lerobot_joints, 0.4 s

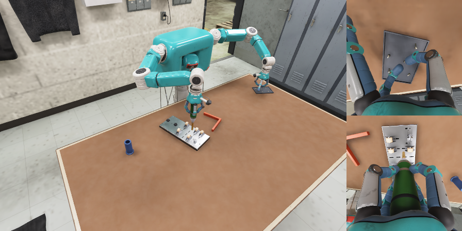R joints 70 66 -51 92 -90 102 -12, 493 -347 221, -2 -1 -100, -61 -79 2, 28, tips 0 -21 122, 22 0 122, 0 20 123, -19 0 122. L joints 57 81 -75 92 -87 64 -135, 443 472 42, 1 -5 -100, -92 -39 1, 10, tips 0 11 111, 96 0 108, 0 -12 111, -97 0 108. Torso joints 412. Base. Camera 1071 -954 895, -60 48 -65, 63 78 0
{"right_j1.pos": 69.8, "right_j2.pos": 66.0, "right_j3.pos": -51.2, "right_j4.pos": 92.5, "right_j5.pos": -89.9, "right_j6.pos": 101.7, "right_j7.pos": -11.9, "right_grip.pos": 22, "right_thumb_x.pos": 0.0, "right_thumb_y.pos": -21.4, "right_thumb_z.pos": 121.5, "right_index_x.pos": 21.6, "right_index_y.pos": 0.0, "right_index_z.pos": 122.0, "right_middle_x.pos": 0.0, "right_middle_y.pos": 19.6, "right_middle_z.pos": 123.0, "right_ring_x.pos": -19.3, "right_ring_y.pos": 0.0, "right_ring_z.pos": 121.9, "left_j1.pos": 57.0, "left_j2.pos": 80.9, "left_j3.pos": -75.2, "left_j4.pos": 91.5, "left_j5.pos": -86.7, "left_j6.pos": 64.5, "left_j7.pos": -135.2, "left_grip.pos": 8, "left_thumb_x.pos": 0.0, "left_thumb_y.pos": 11.4, "left_thumb_z.pos": 111.2, "left_index_x.pos": 96.2, "left_index_y.pos": 0.0, "left_index_z.pos": 108.4, "left_middle_x.pos": 0.0, "left_middle_y.pos": -11.7, "left_middle_z.pos": 111.0, "left_ring_x.pos": -96.5, "left_ring_y.pos": 0.0, "left_ring_z.pos": 108.3, "t1.pos": 411.7, "forward.pos": 0.0, "left.pos": 0.0, "turn_left.pos": 0.0}

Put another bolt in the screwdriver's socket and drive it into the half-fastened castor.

{"right_j1.pos": 69.0, "right_j2.pos": 66.3, "right_j3.pos": -51.8, "right_j4.pos": 92.7, "right_j5.pos": -91.3, "right_j6.pos": 101.1, "right_j7.pos": -14.6, "right_grip.pos": 10, "right_thumb_x.pos": 0.0, "right_thumb_y.pos": 10.1, "right_thumb_z.pos": 99.6, "right_index_x.pos": -21.4, "right_index_y.pos": -5.0, "right_index_z.pos": 84.0, "right_middle_x.pos": 1.0, "right_middle_y.pos": -21.5, "right_middle_z.pos": 88.9, "right_ring_x.pos": 21.7, "right_ring_y.pos": -5.0, "right_ring_z.pos": 86.9, "left_j1.pos": 56.2, "left_j2.pos": 79.6, "left_j3.pos": -75.9, "left_j4.pos": 86.9, "left_j5.pos": -88.3, "left_j6.pos": 64.6, "left_j7.pos": -136.6, "left_grip.pos": 8, "left_thumb_x.pos": 0.0, "left_thumb_y.pos": 11.6, "left_thumb_z.pos": 111.3, "left_index_x.pos": 96.8, "left_index_y.pos": 0.0, "left_index_z.pos": 108.8, "left_middle_x.pos": 0.0, "left_middle_y.pos": -11.0, "left_middle_z.pos": 111.0, "left_ring_x.pos": -96.0, "left_ring_y.pos": 0.0, "left_ring_z.pos": 108.8, "t1.pos": 411.8, "forward.pos": 0.0, "left.pos": 0.0, "turn_left.pos": 0.0}
